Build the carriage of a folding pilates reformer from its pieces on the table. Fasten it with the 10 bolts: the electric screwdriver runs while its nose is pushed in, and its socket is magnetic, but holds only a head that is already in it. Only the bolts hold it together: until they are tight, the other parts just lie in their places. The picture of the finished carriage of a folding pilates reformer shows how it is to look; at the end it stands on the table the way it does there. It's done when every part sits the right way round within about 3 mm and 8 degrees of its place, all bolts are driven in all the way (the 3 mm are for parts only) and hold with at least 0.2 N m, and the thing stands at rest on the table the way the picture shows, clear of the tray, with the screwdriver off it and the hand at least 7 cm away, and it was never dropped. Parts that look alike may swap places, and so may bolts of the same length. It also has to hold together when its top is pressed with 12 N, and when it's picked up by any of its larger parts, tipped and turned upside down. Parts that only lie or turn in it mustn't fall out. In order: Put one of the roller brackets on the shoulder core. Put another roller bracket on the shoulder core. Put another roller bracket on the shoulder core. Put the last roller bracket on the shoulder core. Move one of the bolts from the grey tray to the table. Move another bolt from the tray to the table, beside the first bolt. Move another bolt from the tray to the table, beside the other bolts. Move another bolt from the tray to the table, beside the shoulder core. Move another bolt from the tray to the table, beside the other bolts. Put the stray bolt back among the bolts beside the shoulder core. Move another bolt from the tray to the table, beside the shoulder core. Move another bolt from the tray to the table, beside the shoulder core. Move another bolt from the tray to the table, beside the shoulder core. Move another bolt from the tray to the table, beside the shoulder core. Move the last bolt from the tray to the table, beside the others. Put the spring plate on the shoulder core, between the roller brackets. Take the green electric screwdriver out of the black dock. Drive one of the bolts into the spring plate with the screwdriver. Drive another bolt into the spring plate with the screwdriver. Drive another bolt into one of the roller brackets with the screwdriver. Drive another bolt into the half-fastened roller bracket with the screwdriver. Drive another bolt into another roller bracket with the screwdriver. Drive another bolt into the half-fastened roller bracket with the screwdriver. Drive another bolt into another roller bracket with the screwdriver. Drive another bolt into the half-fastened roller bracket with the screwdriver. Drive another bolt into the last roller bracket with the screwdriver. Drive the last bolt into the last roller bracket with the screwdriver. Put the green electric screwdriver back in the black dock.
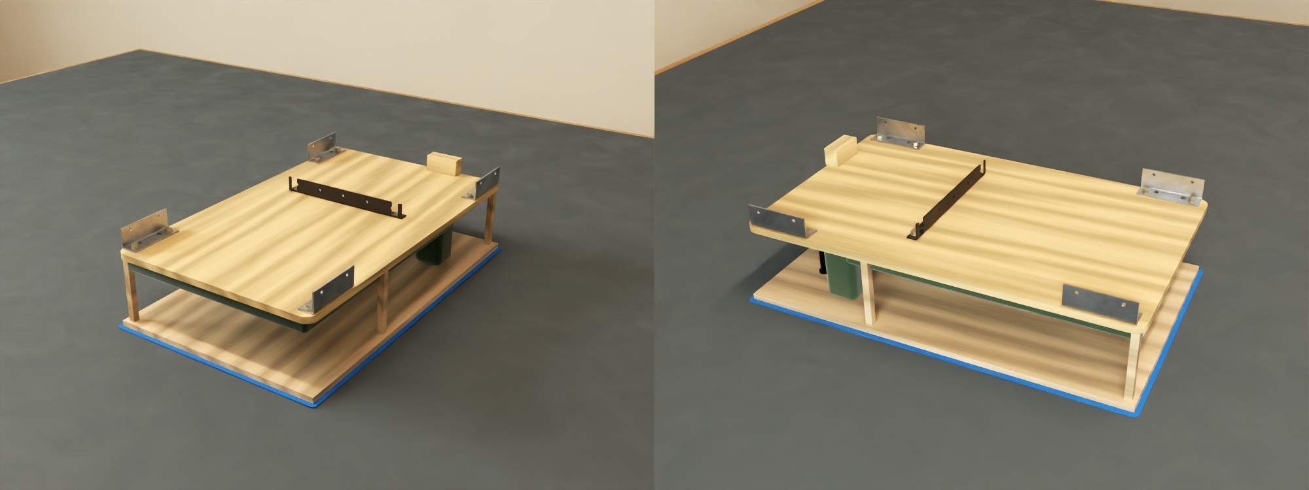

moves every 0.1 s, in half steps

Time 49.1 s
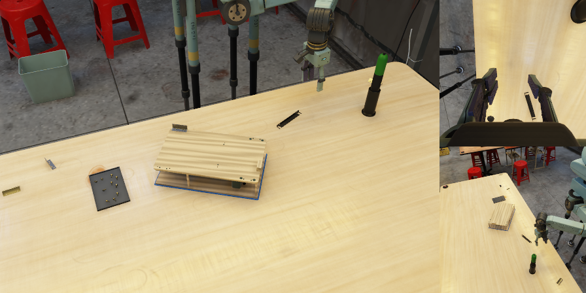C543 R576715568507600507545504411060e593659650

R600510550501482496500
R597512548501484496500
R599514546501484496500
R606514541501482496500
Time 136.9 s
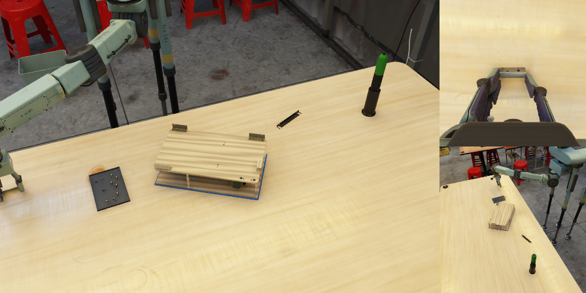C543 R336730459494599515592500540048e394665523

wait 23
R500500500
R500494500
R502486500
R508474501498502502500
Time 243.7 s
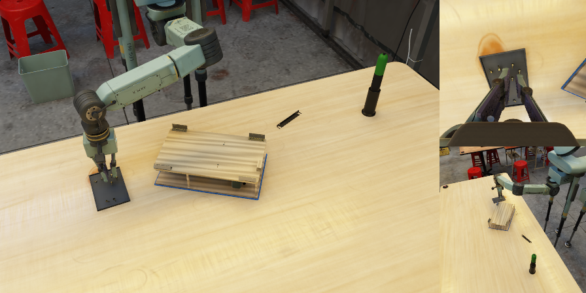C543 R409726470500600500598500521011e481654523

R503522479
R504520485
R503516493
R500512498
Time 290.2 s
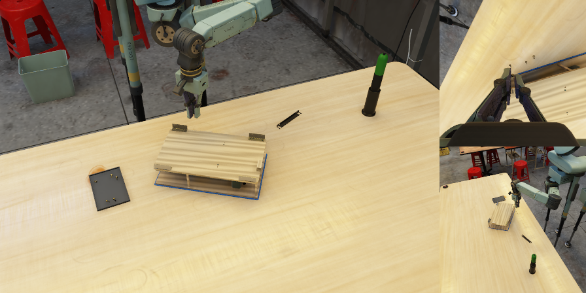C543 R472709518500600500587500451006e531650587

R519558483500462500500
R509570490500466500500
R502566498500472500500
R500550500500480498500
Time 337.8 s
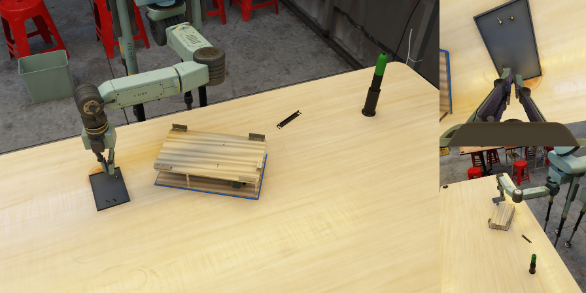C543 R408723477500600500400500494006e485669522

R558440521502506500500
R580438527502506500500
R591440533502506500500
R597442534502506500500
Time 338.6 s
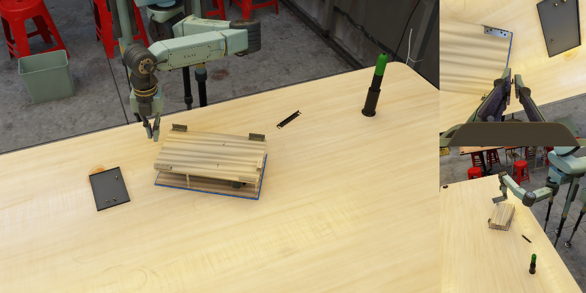C543 R442704489500600500400500503006e512657545

R606490537500506500500
R606500539500508498500e557498586
R608504540502508498500e551480597
R604502539502506500500
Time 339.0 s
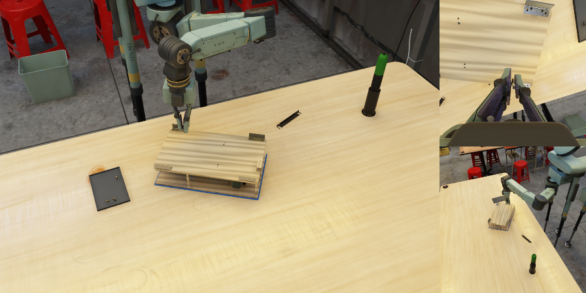C543 R467703498500600500400500509006e524657563

R606502539502506500500
R609500542500508500500
R604506541500508500500e530516584
R595514535502506500500
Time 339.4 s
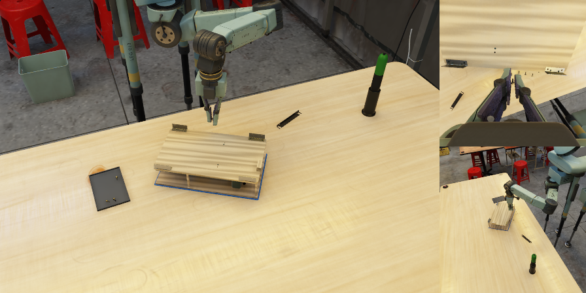C543 R489703507499600500401499514006e532660582

R580532527502506498500
R556556517500508498500
R536574510500508498500
R519580503500506500500
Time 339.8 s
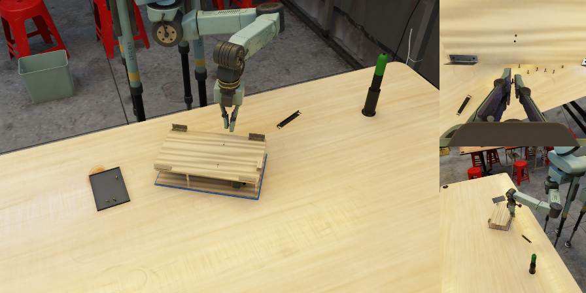C543 R499715510500600500402500519006e535667591

R508572499500504500500
R502554498
R500532498500502498500
hold
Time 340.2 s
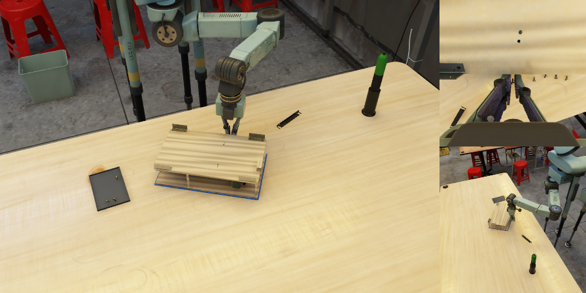C543 R500725510500600500402500521006e536673592

hold
R500500500
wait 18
R500502500
R500508500
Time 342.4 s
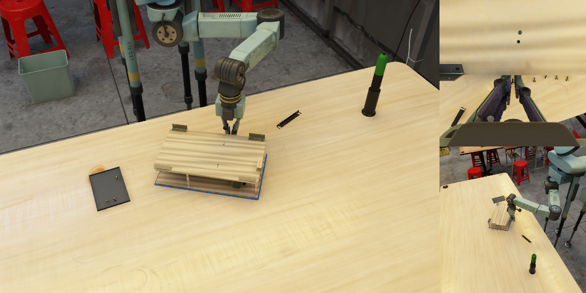C543 R500726510500600500402500521006e536673592

R500516500
R500520502
R500520502
R500520500
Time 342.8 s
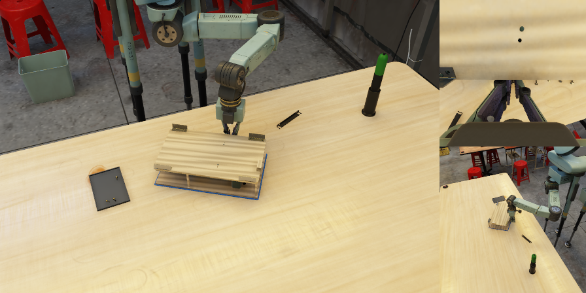C543 R500730510500600500402500521006e536675592

R502516500
R500510500
hold
hold
R500500500500500500515
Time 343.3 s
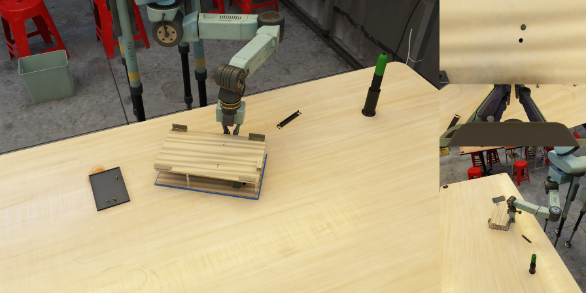C543 R500732510500600500402500521006e536676592

R500500500500500500505
hold
hold
hold
R500500500
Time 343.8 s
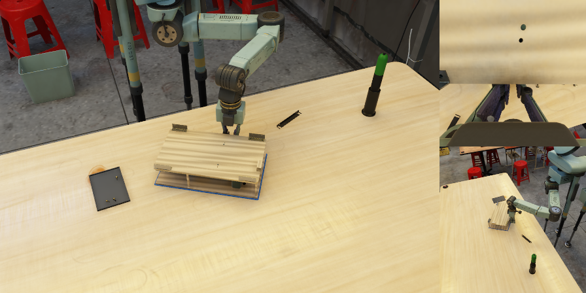C543 R500731510500600500402500521011e536676592

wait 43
R500494500
R500486500500498500519
R500468502500490502500
R502452502500480502500
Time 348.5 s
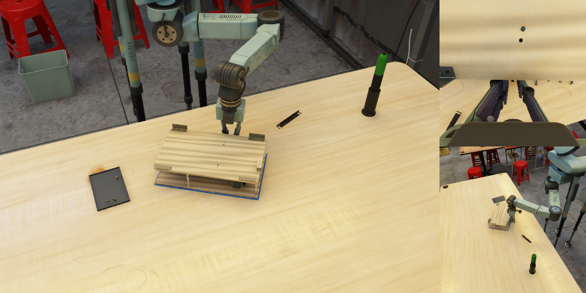C543 R500728510500600500402500518021e536674592

R502430502500462502500
R500414500500446502500
R488412492500434502500
R473424482502426502500
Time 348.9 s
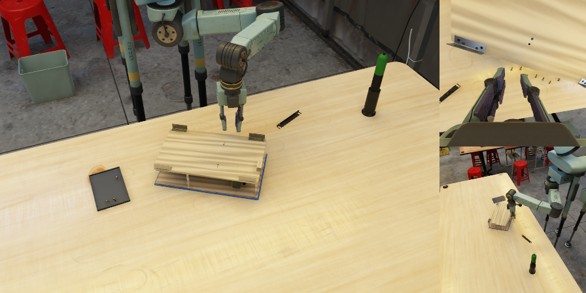C543 R499712510498600500402498483030e535665592

R450446470505422503500
R434464458503420504500
R414482448503420504500
R401494442502420502500
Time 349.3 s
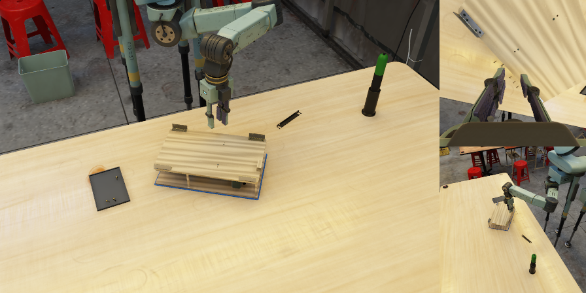C543 R486703502496600501426498432030e531655580

R397500440504422501500
R395500441505420503500
R399502444503420504500
R401506444503420504500e451500417
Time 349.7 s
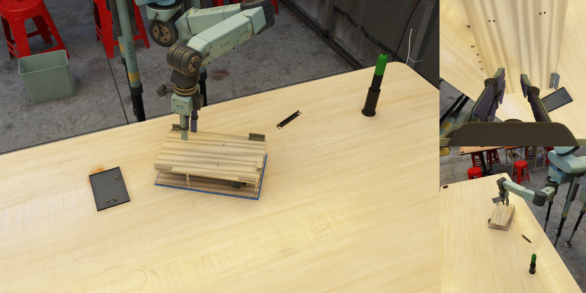C543 R465704489495600502474500403030e521648562

R401506444505420503500
R394506439505418503500
R397502440504420501500e432502420
R401504444504422501500e432518422
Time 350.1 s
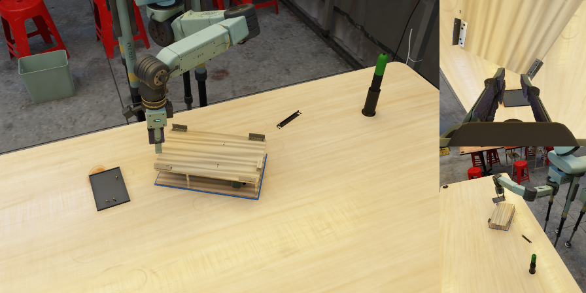C543 R446704479493600502523504403030e508648545

R403514441507420503500
R407524441506420501500
R409540444506418501500
R417552451506422501500
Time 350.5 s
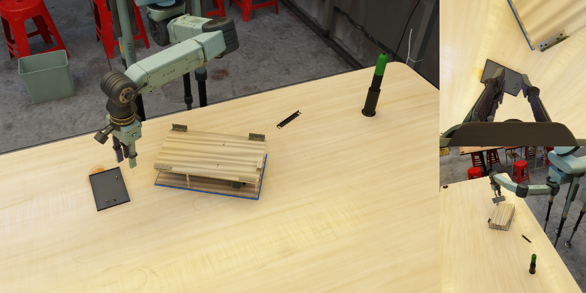C543 R424709466491600503577509436030e491650530

R430560459507428503500
R446556467504438501500
R461546474502452502500
R475528484502468502500
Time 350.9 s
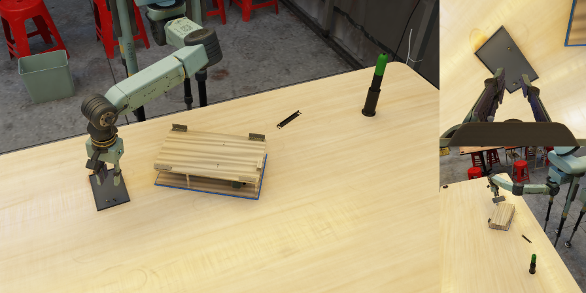C543 R411720459489599503596512476030e480654523

R490514491500484500500
hold
hold
hold
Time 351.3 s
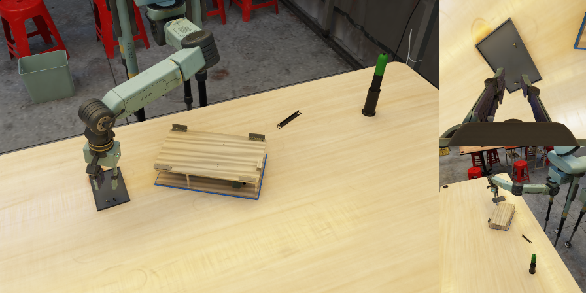C543 R410722458489599502598512483030e479655522

hold
hold
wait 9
R499502496
R496506490
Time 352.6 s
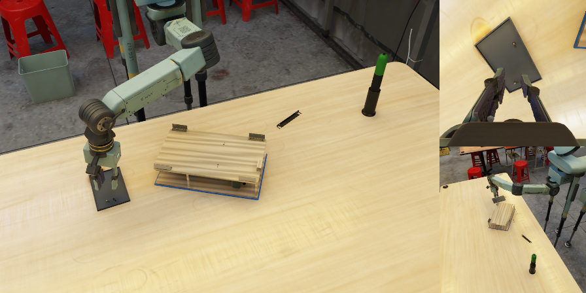C543 R410722457488599502598512483030e479655522

R493512485
R493518481
R496522478
R497522480
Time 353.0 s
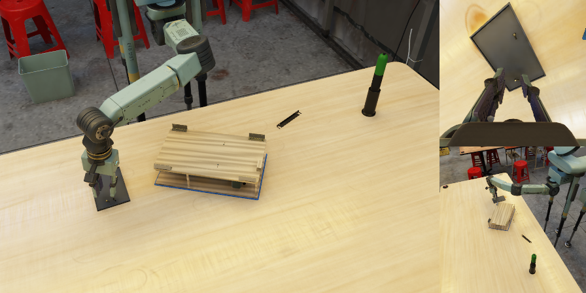C543 R409726453489599502598512483030e476658520

R498518488
R499512494
R500508498
R500506500
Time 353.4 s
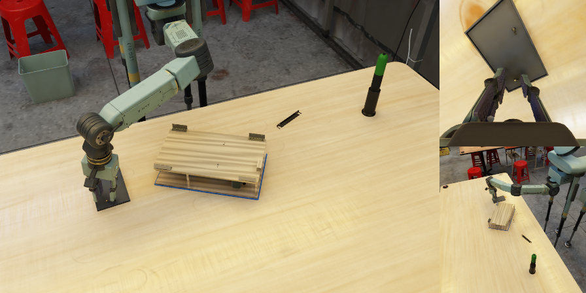C543 R409728452489599502598512483030e474660519

R502504500
R502506502
hold
R501506506
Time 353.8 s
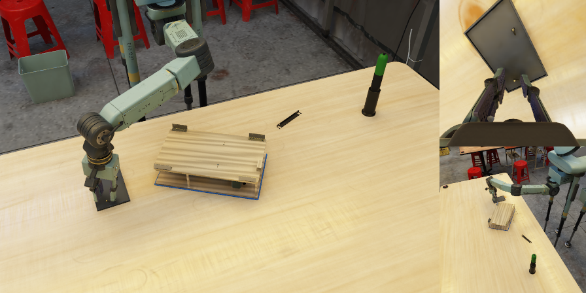C543 R409728452489599502598511483030e475660519

R501506508
R501506508
R503506508
R502506510
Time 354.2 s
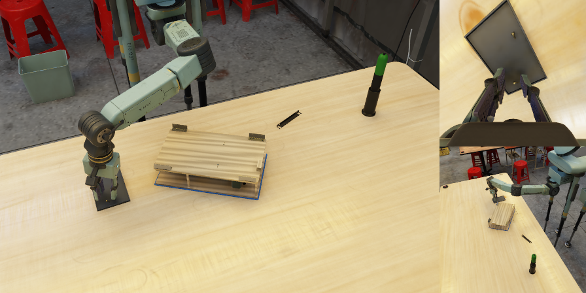C543 R409728454489599502598511483030e476659520

R502504512
R502504512
R502502510
R501502508
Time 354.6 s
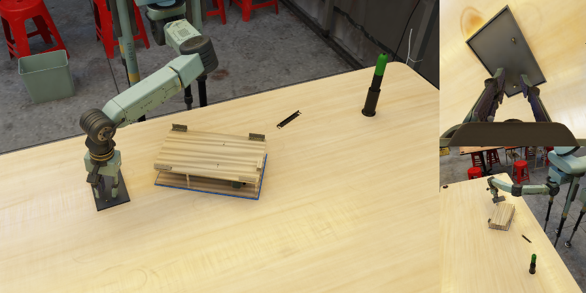C543 R410728456489599502598511483030e478659521

R501496504
R501488504
R502478510
R501470520
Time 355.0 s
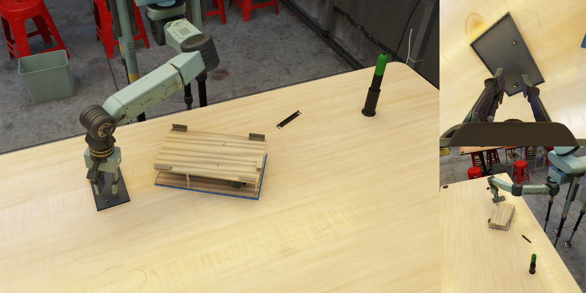C543 R410725458489599502598512483030e479657522

R503468528
R505472530
R506478525
R503484518
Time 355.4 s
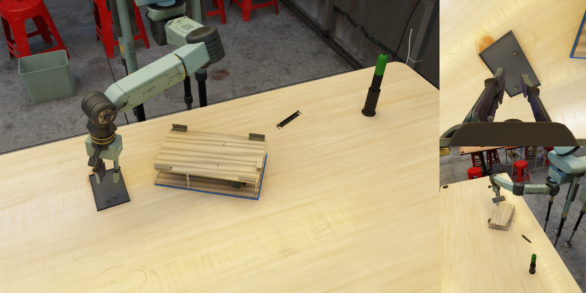C543 R411720463488599502598512483030e482653524

R501492508
hold
hold
hold
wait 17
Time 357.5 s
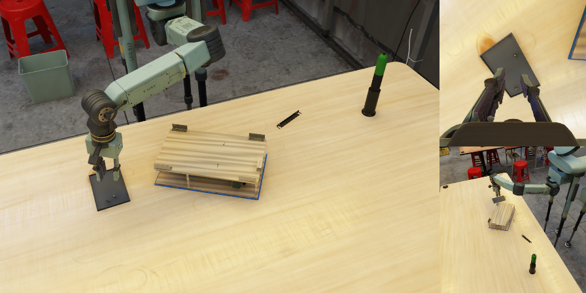C543 R411719464489599502598512483030e483652525

R500500500500500500482
R500500500502492500500
R500502498502484500500
R499504494504468497500
